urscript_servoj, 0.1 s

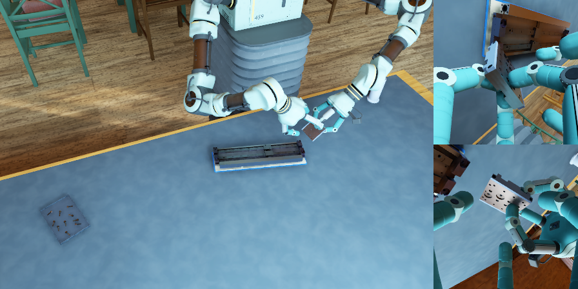R joints 42 22 -31 102 -141 113 104, 491 -36 128, 0 69 -73, -1 73 69, 77, tips 0 -46 146, 40 23 146, -41 23 146. L joints 91 32 -119 99 -60 28 -33, 490 5 91, 0 -71 -70, 48 -62 62, 2, tips 0 11 131, 6 -5 129, -6 -5 129. Torso joints 336. Base. Camera 1216 -636 986, -63 24 -73, 36 93 0
servoj([0.7347, 0.3836, -0.5337, 1.7799, -2.4653, 1.9754, 1.8140]) # right
rq_move(117) # right
set_thumb([0.000, -0.046, 0.146]) # right
set_index([0.040, 0.023, 0.146]) # right
set_middle([-0.041, 0.023, 0.146]) # right
servoj([1.5958, 0.5539, -2.0829, 1.7273, -1.0403, 0.4801, -0.5729]) # left
rq_move(252) # left
set_thumb([0.000, 0.011, 0.131]) # left
set_index([0.006, -0.005, 0.129]) # left
set_middle([-0.006, -0.005, 0.129]) # left
set_torso([0.336])
set_base([0.000, 0.000, 0.0000])

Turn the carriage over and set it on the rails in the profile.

servoj([0.7032, 0.4025, -0.5029, 1.7651, -2.4336, 1.9560, 1.7796]) # right
rq_move(99) # right
set_thumb([0.000, -0.050, 0.146]) # right
set_index([0.043, 0.025, 0.146]) # right
set_middle([-0.043, 0.025, 0.146]) # right
servoj([1.5572, 0.5668, -2.0246, 1.7255, -1.1326, 0.5160, -0.8467]) # left
rq_move(255) # left
set_thumb([0.000, -0.002, 0.121]) # left
set_index([-0.001, -0.001, 0.124]) # left
set_middle([0.004, 0.008, 0.115]) # left
set_base([0.000, 0.000, 0.0004])
